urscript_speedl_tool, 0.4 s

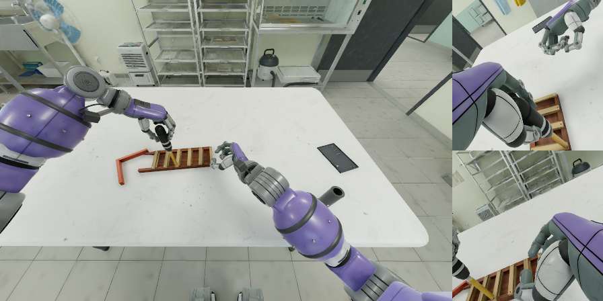R -43 401 310, -84 49 24, 28 -1 96, 11, tips 18 29 106, 18 66 108, 6 43 74, -10 40 66. L -208 356 359, 7 100 -1, -93 6 -37, 22, tips 15 -25 125, 24 -62 125, 6 -61 125, -10 -43 56. Base. Head 0 50. Camera 1307, 0 77 64, 100 0 0

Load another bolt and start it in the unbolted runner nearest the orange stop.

speedl(in_tool([0.000, 0.000, 0.000, 0.00, 0.00, 0.00]), a=5) # right
rq_move(226) # right
set_thumb([0.000, 0.000, 0.000]) # right
set_index([0.000, 0.000, 0.000]) # right
set_middle([0.000, 0.000, 0.000]) # right
set_ring([0.000, 0.000, 0.000]) # right
speedl(in_tool([-0.002, -0.001, 0.006, 0.00, 0.00, 0.00]), a=5) # left
rq_move(237) # left
set_thumb([0.000, 0.000, 0.000]) # left
set_index([0.000, 0.000, 0.000]) # left
set_middle([0.000, 0.000, 0.000]) # left
set_ring([0.000, 0.000, 0.000]) # left
set_base([0.000, 0.000, 0.000])
set_head([0.00, 0.00])
